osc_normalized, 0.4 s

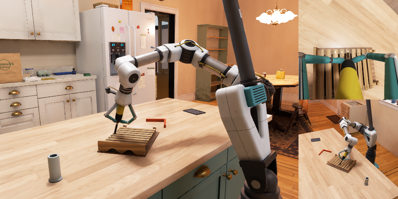R 637 177 99, 45 -9 -89, -3 -100 9, 20, tips 0 -17 166, 15 8 166, -13 7 166. Base. Camera -239 854 446, 68 -70 -20, -72 -69 -1

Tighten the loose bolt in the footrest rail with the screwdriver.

[-0.028, -0.010, 0.025, 0.000, 0.000, 0.000, 0.94, 0.000, 0.000, 0.000, 0.000, 0.000, 0.000, 0.000, 0.000, 0.000, 0.000, 0.000, 0.000]
